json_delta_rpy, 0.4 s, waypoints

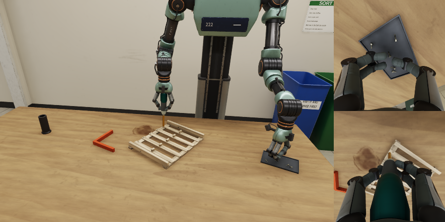R 276 -285 131, 2 -1 -100, -4 100 -1, 21, tips 0 -20 145, 12 20 146, -12 16 146. L 490 255 24, 7 2 -100, -59 81 -2, 9, tips 0 13 130, 12 -13 131, -12 -13 130. Base. Camera 1306 -138 605, -90 -11 -43, -13 99 1

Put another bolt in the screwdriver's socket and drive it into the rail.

{"right": {"position": {"x": -0.9, "y": -0.3, "z": -4.7}, "rotation": {"roll": 0.1, "pitch": 0.0, "yaw": -0.1}, "grip": 0.05, "thumb": {"thumb_x": 0.0, "thumb_y": 23.4, "thumb_z": -10.7}, "index": {"index_x": 0.0, "index_y": -16.4, "index_z": -5.8}, "middle": {"middle_x": 0.0, "middle_y": -15.7, "middle_z": -6.8}}, "left": {"position": {"x": -0.6, "y": -2.4, "z": -1.7}, "rotation": {"roll": -0.4, "pitch": 1.0, "yaw": -21.3}, "thumb": {"thumb_x": 0.0, "thumb_y": 0.4, "thumb_z": 0.5}, "index": {"index_x": 0.0, "index_y": 0.6, "index_z": 0.0}, "middle": {"middle_x": 0.0, "middle_y": 0.8, "middle_z": -0.1}}, "base": {"forward": 0.0, "left": -0.1, "turn_left": 0.0}}
